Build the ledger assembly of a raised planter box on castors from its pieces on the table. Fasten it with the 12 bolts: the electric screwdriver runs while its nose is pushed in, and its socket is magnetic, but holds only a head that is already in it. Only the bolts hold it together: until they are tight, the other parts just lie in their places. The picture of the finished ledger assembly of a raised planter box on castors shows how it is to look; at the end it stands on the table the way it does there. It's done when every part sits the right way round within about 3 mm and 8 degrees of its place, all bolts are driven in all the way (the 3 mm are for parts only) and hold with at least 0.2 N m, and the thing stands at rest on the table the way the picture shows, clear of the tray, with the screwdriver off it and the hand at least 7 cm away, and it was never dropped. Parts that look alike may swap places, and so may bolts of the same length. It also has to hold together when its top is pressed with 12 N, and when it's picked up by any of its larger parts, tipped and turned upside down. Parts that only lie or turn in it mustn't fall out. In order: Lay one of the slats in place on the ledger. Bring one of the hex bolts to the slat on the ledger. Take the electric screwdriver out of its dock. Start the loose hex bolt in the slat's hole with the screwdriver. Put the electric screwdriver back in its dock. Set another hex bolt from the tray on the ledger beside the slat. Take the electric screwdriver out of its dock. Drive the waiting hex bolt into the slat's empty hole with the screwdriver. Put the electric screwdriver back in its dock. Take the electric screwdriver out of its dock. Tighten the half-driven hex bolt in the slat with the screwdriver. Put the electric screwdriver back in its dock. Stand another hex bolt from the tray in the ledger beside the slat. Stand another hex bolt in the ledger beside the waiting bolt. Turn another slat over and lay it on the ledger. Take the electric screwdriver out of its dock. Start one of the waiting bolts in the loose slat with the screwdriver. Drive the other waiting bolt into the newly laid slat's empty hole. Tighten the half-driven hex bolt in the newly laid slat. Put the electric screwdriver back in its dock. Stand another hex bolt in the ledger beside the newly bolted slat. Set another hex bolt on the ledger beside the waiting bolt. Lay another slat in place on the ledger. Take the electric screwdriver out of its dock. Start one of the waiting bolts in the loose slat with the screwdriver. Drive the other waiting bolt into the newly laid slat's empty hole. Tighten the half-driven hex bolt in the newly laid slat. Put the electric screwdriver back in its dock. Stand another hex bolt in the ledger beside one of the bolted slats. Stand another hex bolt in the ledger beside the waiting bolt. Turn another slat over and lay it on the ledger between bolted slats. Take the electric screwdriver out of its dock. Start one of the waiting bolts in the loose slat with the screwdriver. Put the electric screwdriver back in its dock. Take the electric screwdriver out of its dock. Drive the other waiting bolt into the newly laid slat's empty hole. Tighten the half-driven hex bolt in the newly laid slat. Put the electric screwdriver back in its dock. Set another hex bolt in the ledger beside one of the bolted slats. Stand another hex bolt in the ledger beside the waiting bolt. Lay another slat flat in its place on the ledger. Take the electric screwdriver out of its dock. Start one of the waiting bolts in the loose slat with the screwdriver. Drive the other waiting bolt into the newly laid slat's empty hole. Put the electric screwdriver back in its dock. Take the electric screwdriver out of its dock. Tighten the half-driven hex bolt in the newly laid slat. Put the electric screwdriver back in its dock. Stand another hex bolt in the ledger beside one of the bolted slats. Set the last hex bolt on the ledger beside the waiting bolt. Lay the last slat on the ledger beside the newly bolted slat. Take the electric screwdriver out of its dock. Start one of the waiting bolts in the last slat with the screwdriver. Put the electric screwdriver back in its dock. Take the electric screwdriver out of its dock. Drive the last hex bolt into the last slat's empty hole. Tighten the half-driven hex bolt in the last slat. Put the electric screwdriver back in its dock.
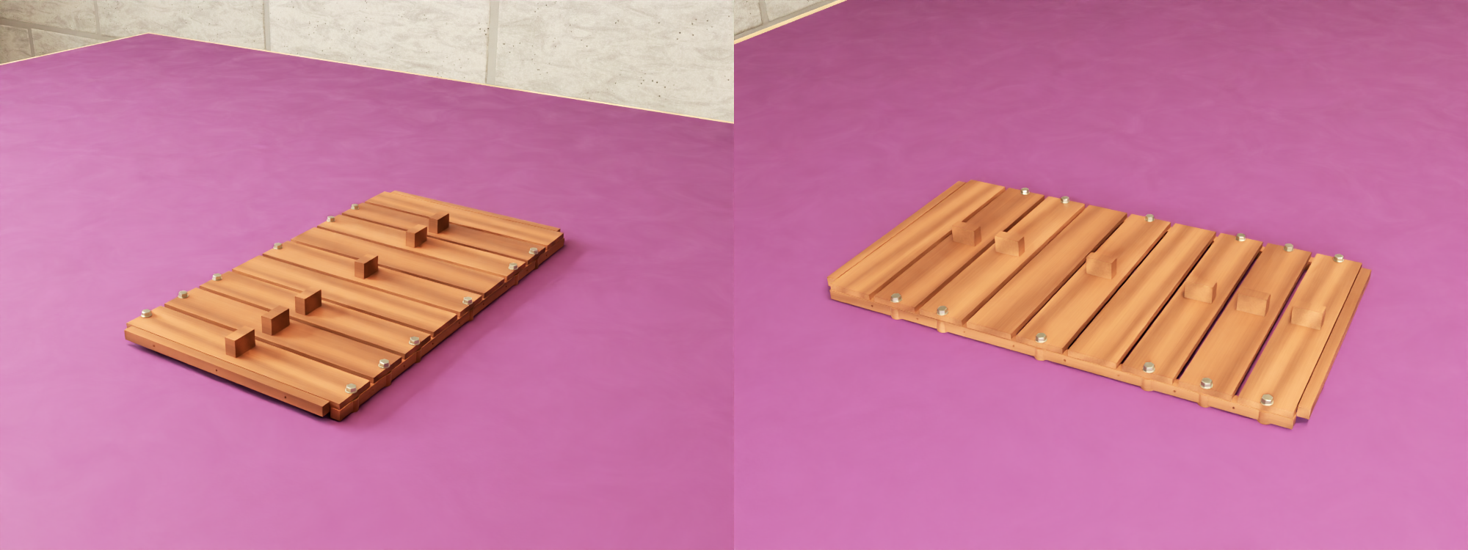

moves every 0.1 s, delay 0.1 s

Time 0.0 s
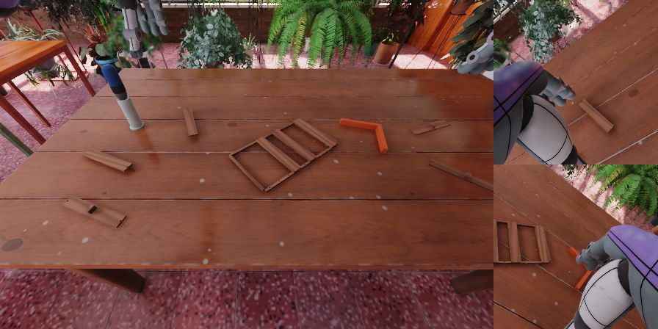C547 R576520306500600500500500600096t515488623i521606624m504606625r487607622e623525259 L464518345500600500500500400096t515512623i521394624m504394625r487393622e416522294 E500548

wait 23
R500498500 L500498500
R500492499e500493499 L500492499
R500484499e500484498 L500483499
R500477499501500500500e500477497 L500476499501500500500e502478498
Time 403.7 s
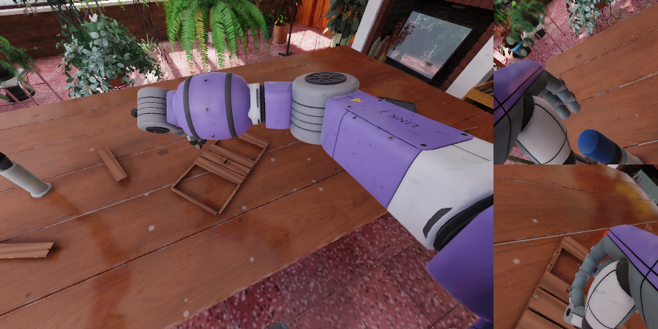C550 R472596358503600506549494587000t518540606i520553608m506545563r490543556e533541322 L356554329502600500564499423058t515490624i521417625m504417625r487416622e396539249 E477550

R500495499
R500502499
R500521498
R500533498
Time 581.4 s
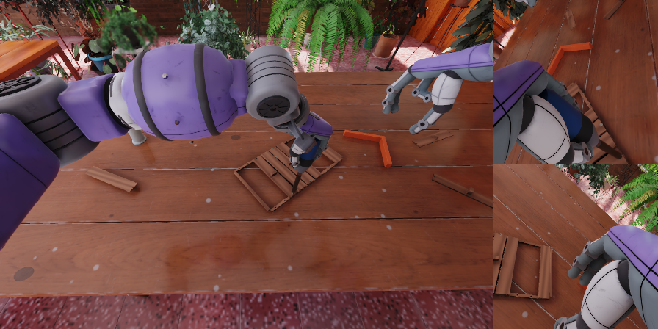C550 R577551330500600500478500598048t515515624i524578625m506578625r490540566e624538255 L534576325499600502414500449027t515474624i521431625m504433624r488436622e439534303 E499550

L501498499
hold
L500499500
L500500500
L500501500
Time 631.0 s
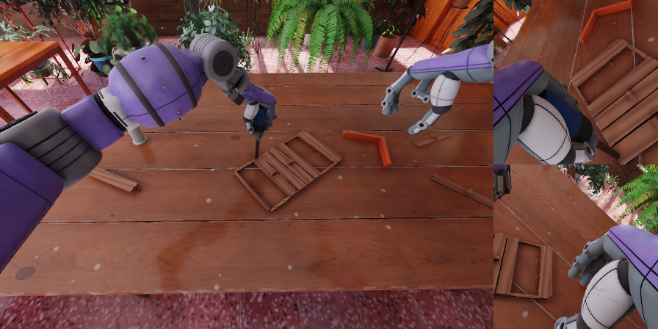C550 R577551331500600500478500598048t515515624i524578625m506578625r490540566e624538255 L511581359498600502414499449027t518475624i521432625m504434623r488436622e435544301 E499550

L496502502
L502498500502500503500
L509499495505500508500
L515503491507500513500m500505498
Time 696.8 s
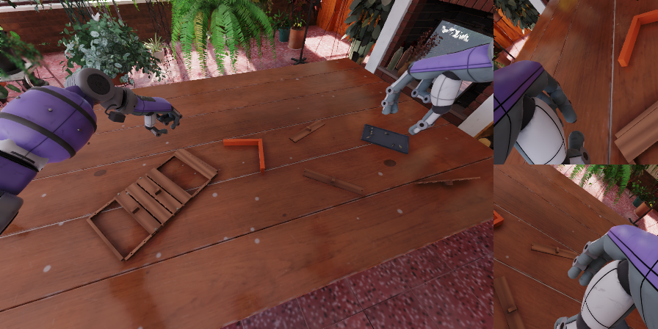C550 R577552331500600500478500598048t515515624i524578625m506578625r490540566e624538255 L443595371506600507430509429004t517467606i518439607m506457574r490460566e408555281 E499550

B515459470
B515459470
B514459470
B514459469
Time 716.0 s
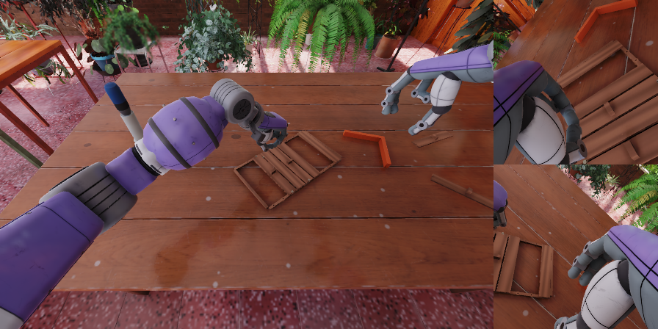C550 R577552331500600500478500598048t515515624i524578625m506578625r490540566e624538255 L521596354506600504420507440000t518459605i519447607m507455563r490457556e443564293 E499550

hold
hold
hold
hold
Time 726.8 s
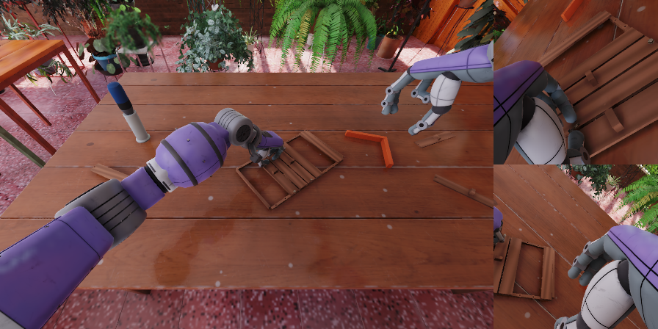C550 R577552331500600500478500598048t515515624i524578625m506578625r490540566e624538255 L521613356506600504419507441004t517467606i518439608m507457574r490460566e445570290 E499550

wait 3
Lt500498500i500502500
L500500500500500501500t500498499i500502499
L500499500t501493497i501506497m500500498r500500498
L501499501t501488494i502510494m500500497r500500497
L503499502t501487493i502512493m500500497r500500497
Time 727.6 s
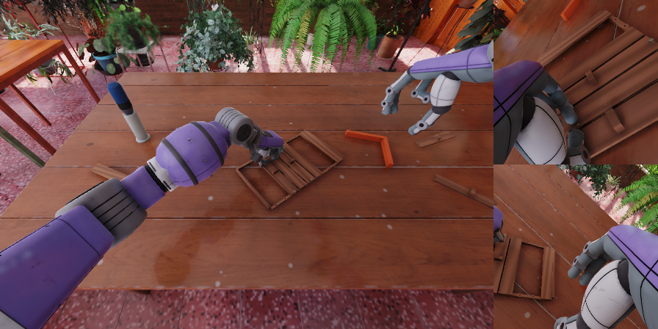C550 R577552331500600500478500598048t515515624i524578625m506578625r490540566e624538255 L521613356505600504419506441000t518465605i519442607m507457574r490460566e445570290 E499550

Lt501491496i502508496m500500497r500500497
Lt501494498i501505499m500500497r500500497
L497500498t499505503i499495504m499500504r500500503
L494501495t499506503
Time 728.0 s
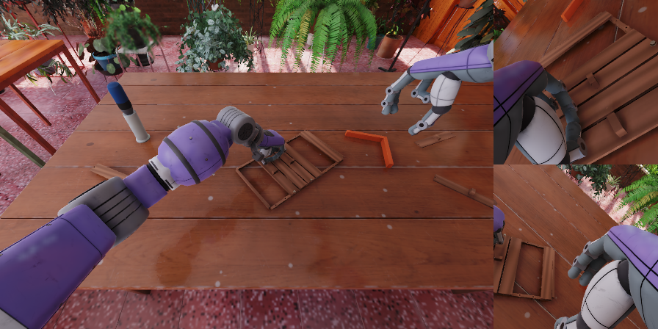C550 R577552331500600500478500598048t515515624i524578625m506578625r490540566e624538255 L522612356505600504419506442000t519458604i521447604m507457569r490460562e446569290 E499550

L495501496r500500504
hold
L502501501i499499501
L505500503
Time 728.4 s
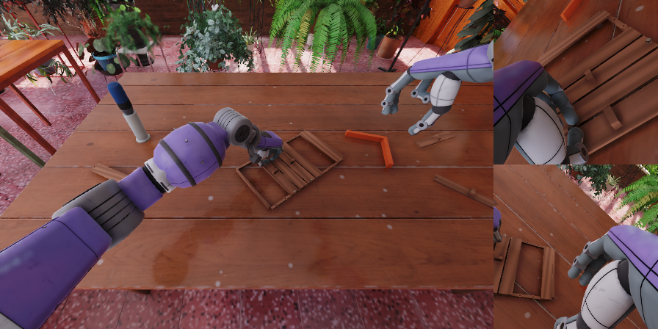C550 R577552331500600500478500598048t515515624i524578625m506578625r490540566e624538255 L521612355505600504419506441000t518463606i519443607m506457574r490460566e444570289 E499550

L504500503
hold
L499500499
L496500497
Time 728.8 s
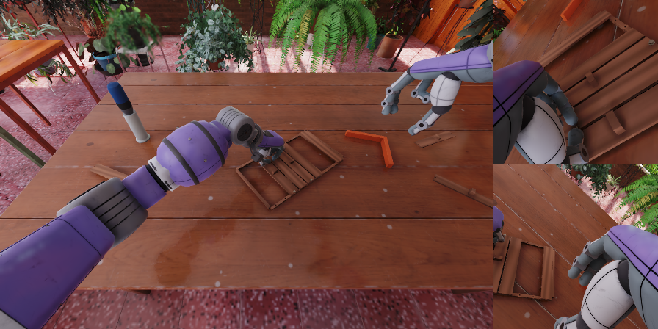C550 R577552331500600500478500598048t515515624i524578625m506578625r490540566e624538255 L522613356505600504419506441000t518464607i518442608m506457574r490460566e446570290 E499550

L496500497
hold
hold
L502500501t500501500i500499500
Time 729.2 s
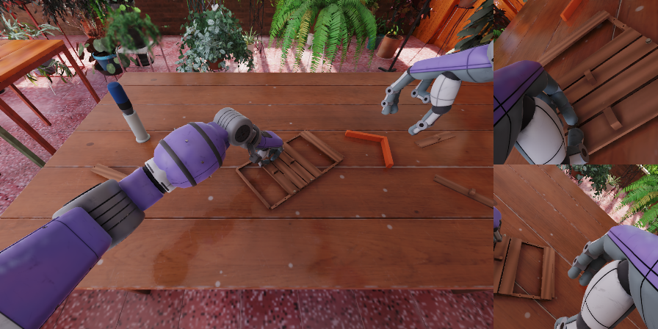C550 R577552331500600500478500598048t515515624i524578625m506578625r490540566e624538255 L521612355505600504419506441000t518464607i518442608m506457574r490460566e444570289 E499550

L502496502
L501491501
L499488502t500502500i500499500
L497488505i500499500
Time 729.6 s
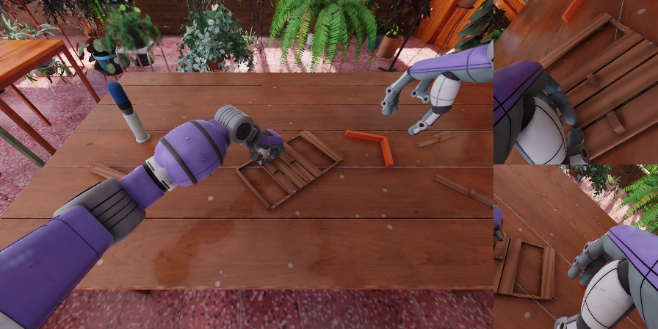C550 R577552331500600500478500598048t515515624i524578625m506578625r490540566e624538255 L521611355505600504419506441001t518465606i518441608m506457574r490460566e445569290 E499550

L495489507t500502500i500498500
L494489507
L496492505
hold
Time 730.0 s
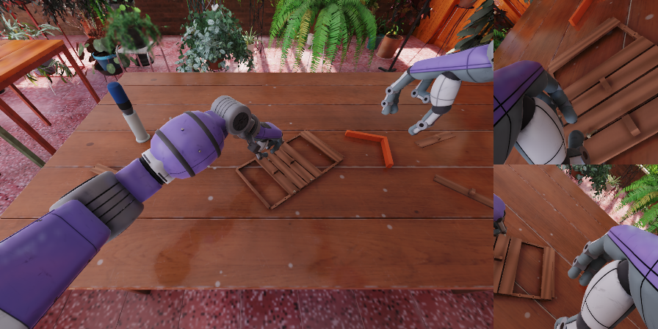C550 R577552331500600500478500598048t515515624i524578625m506578625r490540566e624538255 L520607357505600504419506441003t518467606i518440608m506457574r490460566e444567291 E499550

hold
hold
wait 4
L501502499
L501504498
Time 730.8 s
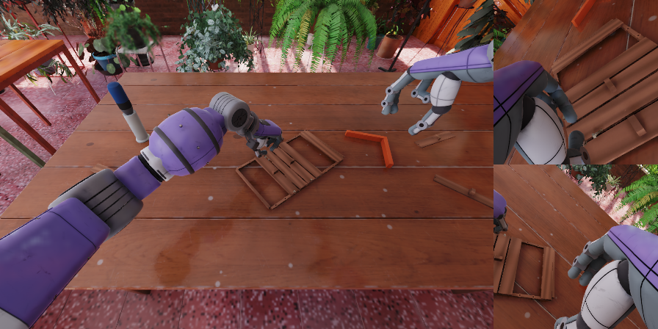C550 R577552331500600500478500598048t515515624i524578625m506578625r490540566e624538255 L519605358505600504419506441004t517467606i518439608m506457574r490460566e444566292 E499550

L502506498
L502505498
L502505498
L502504498
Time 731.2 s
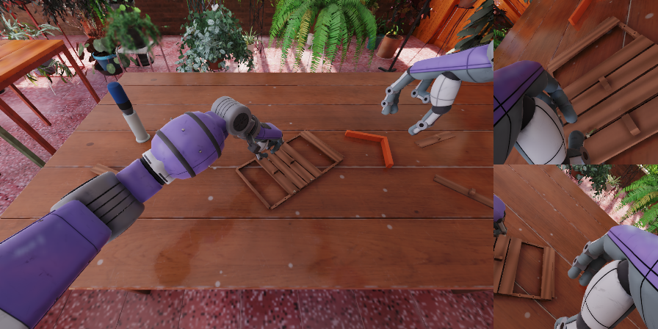C550 R577552331500600500478500598048t515515624i524578625m506578625r490540566e624538255 L520607357505600504419506441004t517467606i518439608m506457574r490460566e444567291 E499550

L502505497
L502505497
L502505498
L502504498
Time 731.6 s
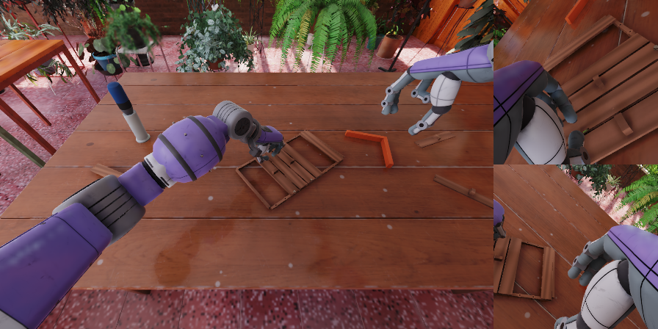C550 R577552331500600500478500598048t515515624i524578625m506578625r490540566e624538255 L521609356505600504419506441004t517467606i518439608m506457574r490460566e445569290 E499550

L502505498
L502505498
L501505499
L500505499
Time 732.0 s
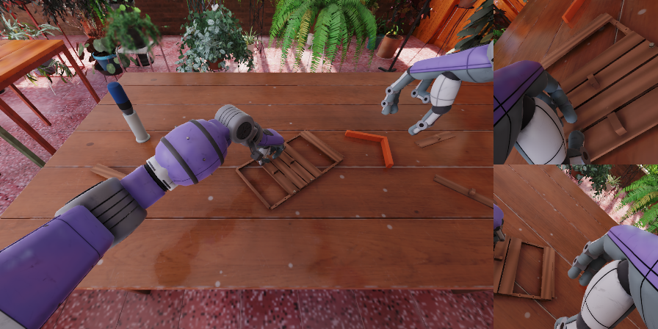C550 R577552331500600500478500598048t515515624i524578625m506578625r490540566e624538255 L521611355505600504419506441004t517467606i518439608m506457574r490460566e445570290 E499550

hold
L500501500
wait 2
L500501500
L500502500
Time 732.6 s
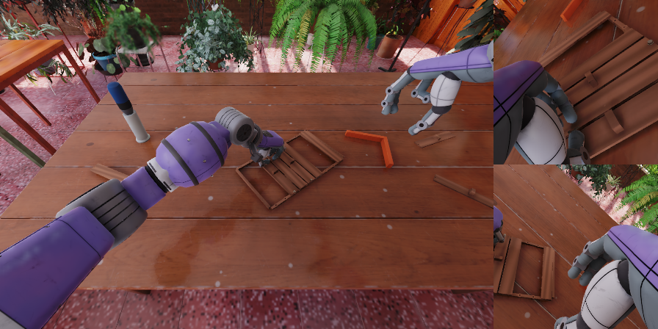C550 R577552331500600500478500598048t515515624i524578625m506578625r490540566e624538255 L521612355505600504419506441004t517467606i518439608m506457574r490460566e445570289 E499550

L500504500
L500504500
L500500500
hold
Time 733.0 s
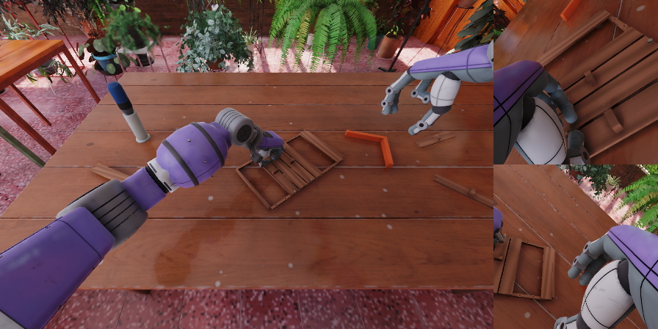C550 R577552331500600500478500598048t515515624i524578625m506578625r490540566e624538255 L521613355505600504419506441004t517467606i518439608m506457574r490460566e446570289 E499550

Li499500500
hold
hold
hold
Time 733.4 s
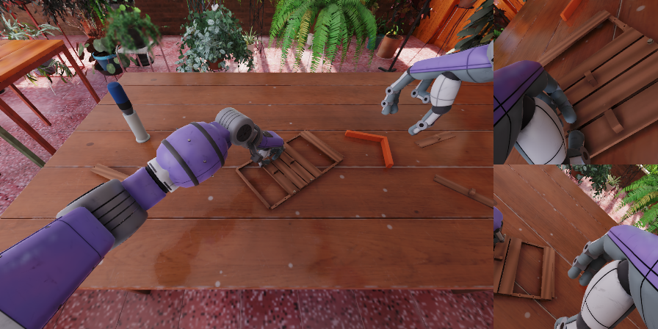C550 R577552331500600500478500598048t515515624i524578625m506578625r490540566e624538255 L521613355505600504419506441004t518467606i518439608m506457574r490460566e446570289 E499550

Lt500498500i500503500
L500499499t500498499i500503499m500500499
L500499500500499499500t501493497i502507496m500500497r500500498
L502500501t501488494i502511493r500500497
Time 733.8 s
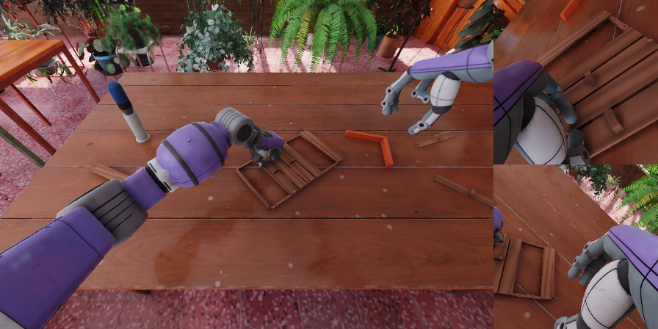C550 R577552331500600500478500598048t515515624i524578625m506578625r490540566e624538255 L521613355505600504419506441002t518466606i518441608m506457574r490460566e445570289 E499550

L503500502500500500500t501488494i502510494m500500497r500500497
Lt501493497i501506498m500500497r500500497
L500500500t501496498i501504499m500500497r500500497
L496501498t499505503i499495504m500500502r500500504
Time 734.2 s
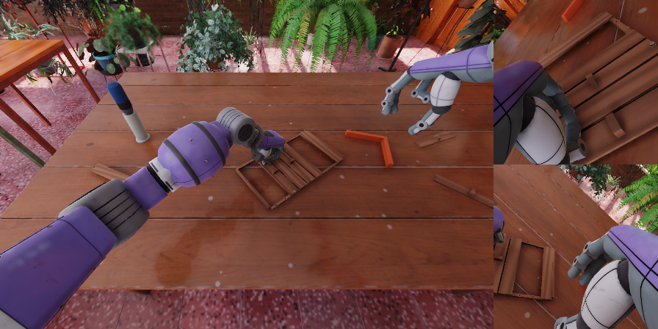C550 R577552331500600500478500598048t515515624i524578625m506578625r490540566e624538255 L522613356505600504419506441000t518458603i519447604m506457570r490460562e446570290 E499550

L494501496m500500505
L496500497
Lr500500501
L502500503
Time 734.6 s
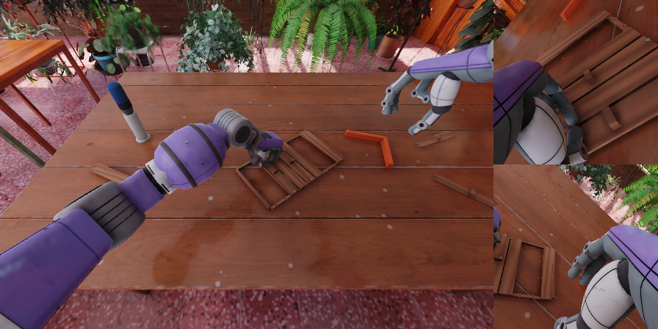C550 R577552331500600500478500598048t515515624i524578625m506578625r490540566e624538255 L521613355505600504419506441000t518463606i519443608m506457573r490460566e445571289 E499550

L505500504
L505500503
L502500501
L497500498
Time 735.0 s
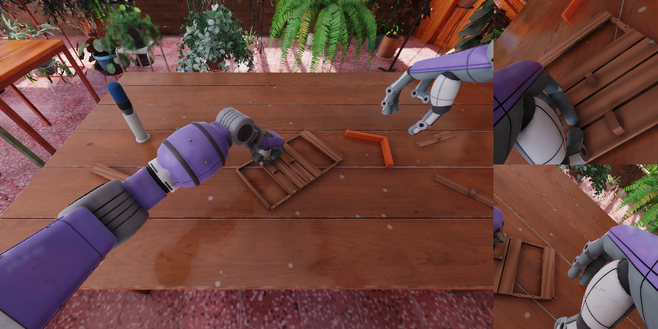C550 R577552331500600500478500598048t515515624i524578625m506578625r490540566e624538255 L522613356505600504419506441000t517463606i519442608m506457574r490460566e446570289 E499550

L495500497
L496500498
L499500499
L501500501
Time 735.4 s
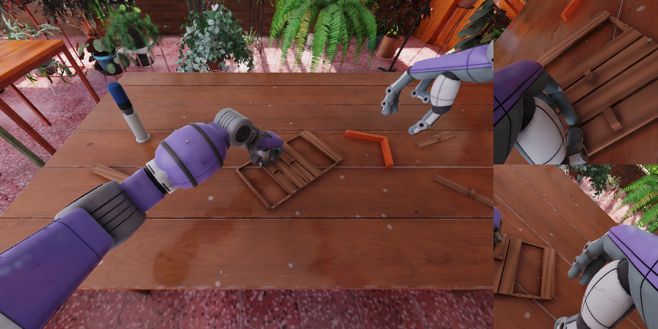C550 R577552331500600500478500598048t515515624i524578625m506578625r490540566e624538255 L521613355505600504419507441000t517463606i519442608m506457574r490460566e445571289 E499550

L502499502t500502500i500499500
L501495502
L500491501t500503500i499498500
L498488502
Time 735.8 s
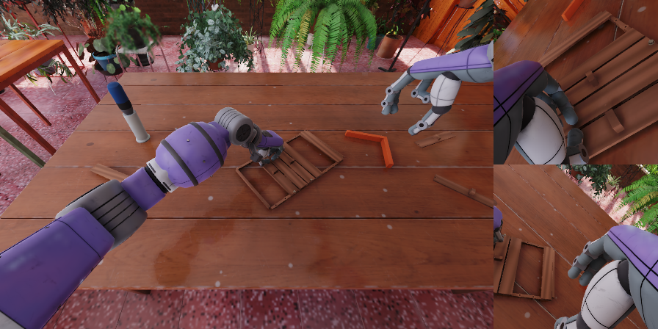C550 R577552331500600500478500598048t515515624i524578625m506578625r490540566e624538255 L521612355505600504419506441000t517465606i519441608m506457574r490460566e445570289 E499550

L496487504t500502500i499498499
L495488506
L496489507i500499500
L497494504
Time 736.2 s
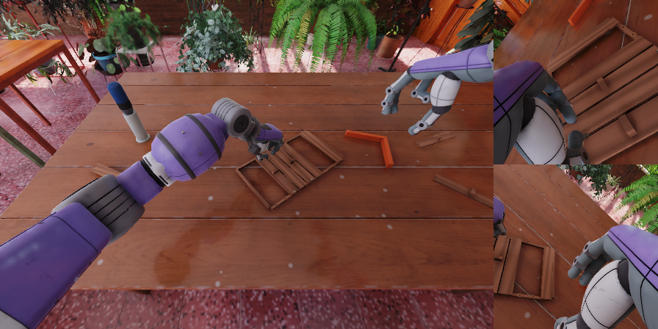C550 R577552331500600500478500598048t515515624i524578625m506578625r490540566e624538255 L520607357505600504419507441004t517467606i518439607m506457574r490460566e444568291 E499550

L499498501
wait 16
Ri500501500
Rt500495501i499507501m499492497
Rt500486501i496516501m499479485
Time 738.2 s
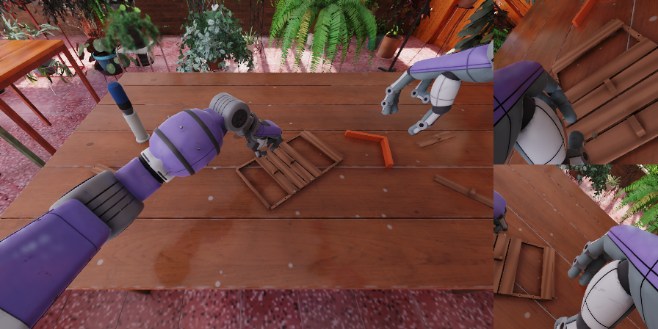C550 R577552331500600500478500598048t515515624i524578625m506578625r490540566e624538255 L519605358505600504419506441004t517467606i518439608m506457574r490460566e444567291 E499550

Rt500478500i493519500m499470466
Rt500478498i494518498m500475456
Ri495512497m501487471
hold
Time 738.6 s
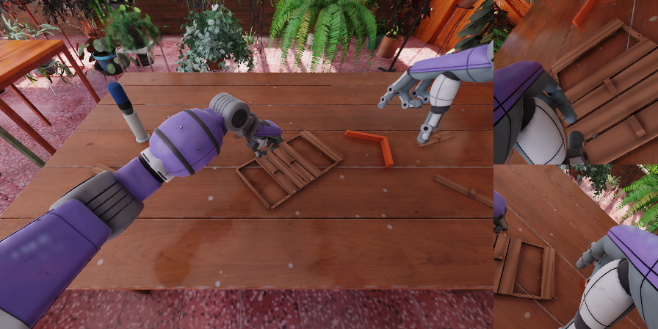C550 R577552331500600500478500598064t515494625i518599626m505547591r490540566e624538255 L519605358505600504419506441004t517467606i518439608m506457574r490460566e444567291 E499550

Rm501500494
hold
hold
Rt500501500i500496501
